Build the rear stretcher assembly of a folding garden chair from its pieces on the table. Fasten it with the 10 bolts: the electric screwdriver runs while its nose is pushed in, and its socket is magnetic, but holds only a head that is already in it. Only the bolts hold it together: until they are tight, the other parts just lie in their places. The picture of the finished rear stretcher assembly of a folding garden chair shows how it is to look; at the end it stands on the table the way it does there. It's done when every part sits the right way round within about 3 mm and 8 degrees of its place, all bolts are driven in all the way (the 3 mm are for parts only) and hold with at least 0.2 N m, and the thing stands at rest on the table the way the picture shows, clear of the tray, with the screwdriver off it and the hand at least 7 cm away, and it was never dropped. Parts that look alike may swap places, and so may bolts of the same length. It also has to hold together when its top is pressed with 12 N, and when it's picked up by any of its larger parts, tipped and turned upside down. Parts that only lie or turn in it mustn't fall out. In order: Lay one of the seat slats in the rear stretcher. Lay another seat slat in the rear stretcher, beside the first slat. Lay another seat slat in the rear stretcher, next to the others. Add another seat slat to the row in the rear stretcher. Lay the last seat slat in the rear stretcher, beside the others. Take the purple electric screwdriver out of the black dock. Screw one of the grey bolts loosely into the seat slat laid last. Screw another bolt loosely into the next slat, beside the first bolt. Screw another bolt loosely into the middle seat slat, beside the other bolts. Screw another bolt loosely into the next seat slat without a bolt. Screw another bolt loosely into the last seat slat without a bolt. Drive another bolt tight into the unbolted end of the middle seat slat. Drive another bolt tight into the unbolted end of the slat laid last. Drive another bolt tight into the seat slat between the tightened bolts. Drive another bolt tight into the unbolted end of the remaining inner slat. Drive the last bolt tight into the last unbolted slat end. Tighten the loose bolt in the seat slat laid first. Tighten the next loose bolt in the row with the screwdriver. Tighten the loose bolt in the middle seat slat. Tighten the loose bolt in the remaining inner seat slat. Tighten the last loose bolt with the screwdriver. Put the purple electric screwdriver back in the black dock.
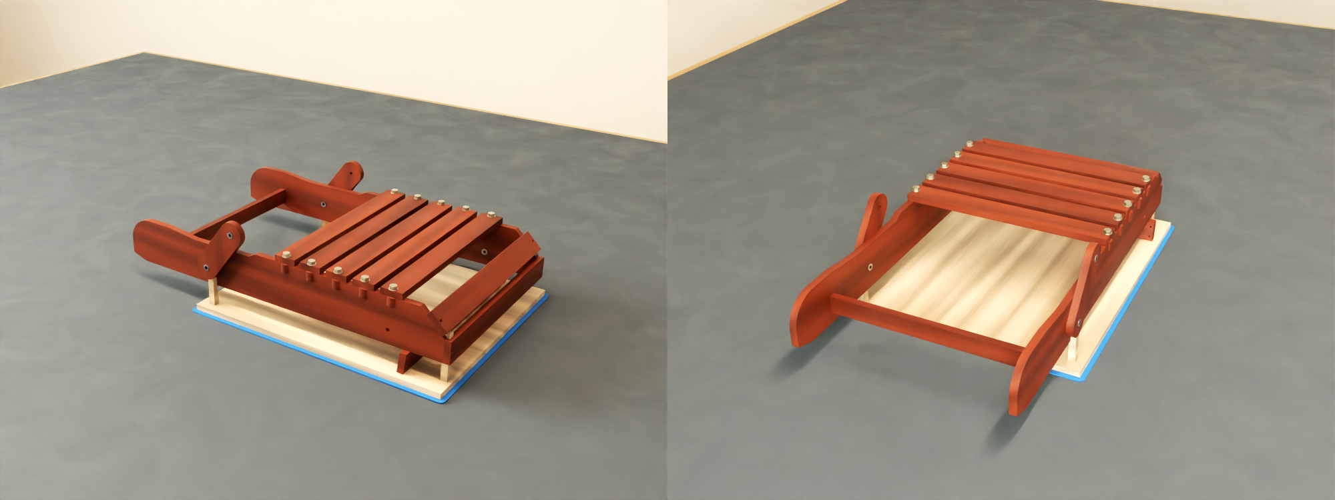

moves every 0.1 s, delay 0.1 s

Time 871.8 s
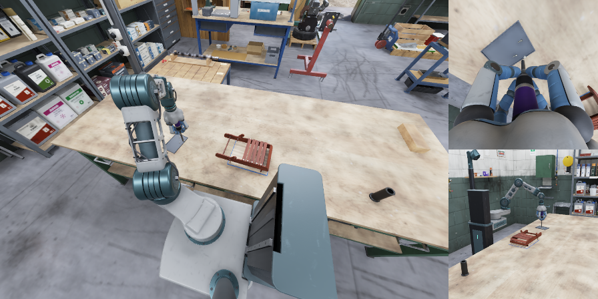C553 R433663403501600502596500471020t500481655i519500655m500520655r481500654e439561340 E425554

Rt501525485i461490471m504470480r534490475
Rt501524486i461490471m504470480r534490476
Rt501524486i461490471m504470480r534490476
Rt501524486i461490471m504470480r534490476
Rt501525485i461490471m504470480r534490475
Rt501525485i461490471m504470480r534490476
Rt501524486i461490471m504470480r534490476
Rt501524486i461490471m504470480r534490476
Rt501524486i461490471m504470480r534490476
Rt501525485i461490471m504470480r534490476
Rt501525485i461490471m504470480r534490476
Rt501524486i461490471m504470480r534490476
Rt501524486i461490471m504470480r534490476
Rt501524486i461490471m504470480r534490476
Rt501525485i461490471m504470480r534490476
Rt501525485i461490471m504470480r534490476
Rt501524485i461490471m504470480r534490475
Rt501524486i461490471m504470480r534490476
Rt501524486i461490471m504470480r534490476
Rt501525485i461490471m504470480r534490475
Rt501525485i461490471m504470480r534490476
Rt501524486i461490471m504470480r534490476
Rt501524486i461490471m504470480r534490476
Rt501524486i461490471m504470480r534490476
Rt501525485i461490471m504470480r534490476
Rt501525485i461490471m504470480r534490476
Rt501524485i461490471m504470480r534490475
Rt501524486i461490471m504470480r534490476
Rt501524486i461490471m504470480r534490476
Rt501525485i461490471m504470480r534490476
Rt501525485i461490471m504470480r534490476
Rt501524485i461490471m504470480r534490475
Rt501524486i461490471m504470480r534490476
Rt501524486i461490471m504470480r534490476
Rt501525485i461490471m504470480r534490476
Rt501525485i461490471m504470480r534490476
Rt501524485i461490471m504470480r534490475
Rt501524486i461490471m504470480r534490476
Rt501524486i461490471m504470480r534490476
Rt501525485i461490471m504470480r534490476
Rt501525485i461490471m504470480r534490476
Rt501524485i461490471m504470480r534490475
Rt501524486i461490471m504470480r534490476
Rt501524486i461490471m504470480r534490476
Rt501525485i461490471m504470480r534490476
R500500501t501525485i461490471m504470480r534490476
R500501503t501524485i461490471m504470480r534490475
R500502505t501524486i461490471m504470480r534490476
R500502506t501524486i461490471m504470480r534490476
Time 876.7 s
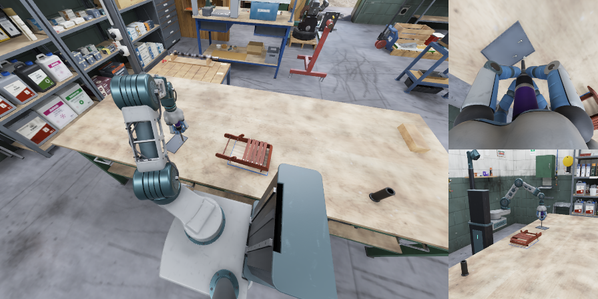C553 R433663404501600502596499471020t500481655i519500655m500520655r481500654e439561341 E425554

R500501506t501525485i461490471m504470480r534490476
R499500504t501525485i461490471m504470480r534490476
R499500501t501524485i461490471m504470480r534490475
Rt501524486i461490471m504470480r534490476
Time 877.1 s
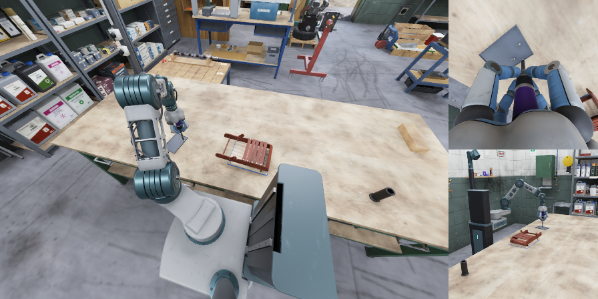C553 R433664406501600502596499471020t500481655i519500655m500520655r481500654e439563343 E425554

Rt501524486i461490471m504470480r534490476
Rt501525485i461490471m504470480r534490476
Rt501525485i461490471m504470480r534490476
Rt501524485i461490471m504470480r534490475
Rt501524486i461490471m504470480r534490476
Rt501524486i461490471m504470480r534490476
Rt501525485i461490471m504470480r534490476
Rt501525485i461490471m504470480r534490476
Rt501524485i461490471m504470480r534490475
Rt501524486i461490471m504470480r534490476
Rt501524486i461490471m504470480r534490476
Rt501525485i461490471m504470480r534490476
Rt501525485i461490471m504470480r534490476
Rt501524485i461490471m504470480r534490475
Rt501524486i461490471m504470480r534490476
Rt501524486i461490471m504470480r534490476
Rt501525485i461490471m504470480r534490476
Rt501525485i461490471m504470480r534490476
Rt501524485i461490471m504470480r534490475
Rt501524486i461490471m504470480r534490476
R500499501t501524485i461490471m504470480r534490475
Rt501525485i461490471m504470480r534490476
Rt501525485i461490471m504470480r534490476
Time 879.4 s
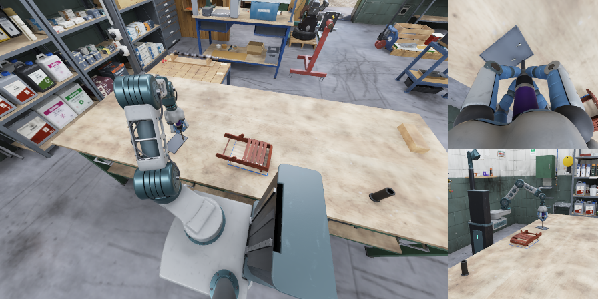C553 R432664406501600502596499471020t500481655i519500655m500520655r481500654e439563343 E425554

Rt501524485i461490471m504470480r534490475
Rt501524486i461490471m504470480r534490476
Rt501524485i461490471m504470480r534490475
Rt501525485i461490471m504470480r534490476
Rt501525485i461490471m504470480r534490476
R500499499t501524485i461490471m504470480r534490475
Rt501524486i461490471m504470480r534490476
R501499499t501524486i461490471m504470480r534490476
Rt501525485i461490471m504470480r534490476
Rt501525485i461490471m504470480r534490476
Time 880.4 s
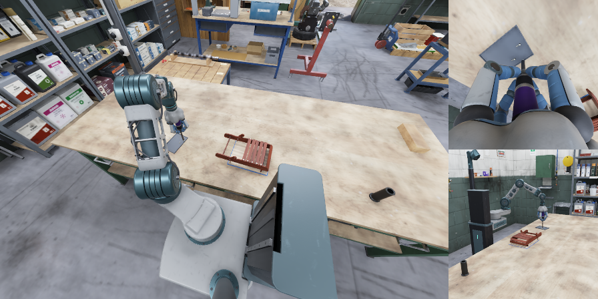C553 R433664406501600502596499471020t500481655i519500655m500520655r481500654e440563343 E425554

Rt501524485i461490471m504470480r534490475
Rt501524486i461490471m504470480r534490476
Rt501524486i461490471m504470480r534490476
Rt501525485i461490471m504470480r534490476
Rt501525485i461490471m504470480r534490476
Rt501524485i461490471m504470480r534490475
R500500500t501524486i461490471m504470480r534490476
Rt501524485i461490471m504470480r534490475
Rt501525485i461490471m504470480r534490476
Rt501525485i461490471m504470480r534490476
Rt501524485i461490471m504470480r534490475
Rt501524486i461490471m504470480r534490476
Rt501524485i461490471m504470480r534490475
Rt501525485i461490471m504470480r534490476
Rt501525485i461490471m504470480r534490476
Rt501524485i461490471m504470480r534490475
R499498500t501524486i461490471m504470480r534490476
Rt501524485i461490471m504470480r534490475
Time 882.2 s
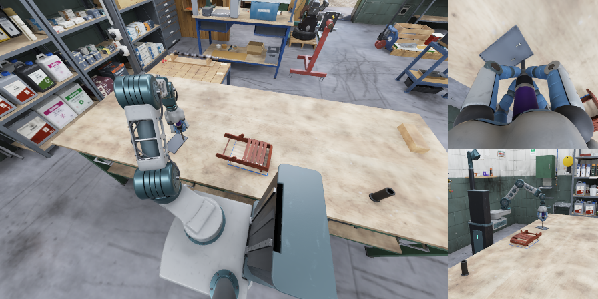C553 R433664406501600502596499471020t500481655i519500655m500520655r481500654e440563343 E425554

Rt501525485i461490471m504470480r534490476
Rt501525485i461490471m504470480r534490476
Rt501524485i461490471m504470480r534490475
Rt501524486i461490471m504470480r534490476
Rt501524485i461490471m504470480r534490475
Rt501525485i461490471m505470480r534490476
Rt501525485i461490471m505470480r534490476
Rt501524485i461490471m505470480r534490475
Rt501524486i461490471m505470480r534490476
Rt501524485i461490471m505470480r534490475
Rt501525485i461490471m505470480r534490476
Rt501525485i461490471m505470480r534490476
Rt501524485i461490471m505470480r534490475
Rt501524486i461490471m505470480r534490476
Rt501524485i461490471m505470480r534490475
Rt501525485i461490471m505470480r534490476
Rt501525485i461490471m505470480r534490476
Rt501524485i461490471m505470479r534490475
R500500500t501524486i461490471m505470480r534490476
R500503500t501524485i461490471m505470480r534490475
R500504500500494500500t501525485i461490471m505470480r534490476
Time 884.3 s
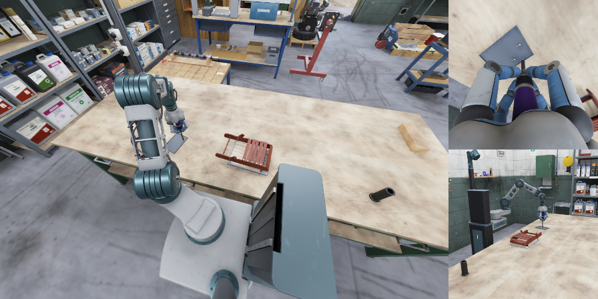C553 R432664406501600502596499471020t500481655i519500655m500520655r481500654e439563343 E425554

R501501499500475500500t501525485i461490471m505470480r534490476
R501499499500457500500t501524486i461490471m505470480r534490476
R501499500500449500500t501524486i461490471m505469480r534490476
R500499500500461500500t501524485i461490471m505469479r534490475
